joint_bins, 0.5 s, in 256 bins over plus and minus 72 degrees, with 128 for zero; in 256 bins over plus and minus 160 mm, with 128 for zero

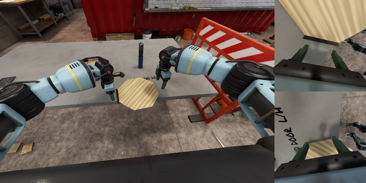R joints 112 26 -93 64 -93 82 -61, 633 -209 62, -1 0 -100, -99 -15 1, 79. L joints 105 22 -88 74 -102 84 -29, 588 124 34, 0 0 -100, -99 -14 0, 80. Torso joints 385. Base. Head -5 51. Camera 198 -7 522, 63 -6 -78, -9 -100 0

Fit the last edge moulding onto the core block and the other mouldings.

124 126 127 124 126 124 127 183 128 128 128 128 128 128 128 185 128 128 128 128 128 128
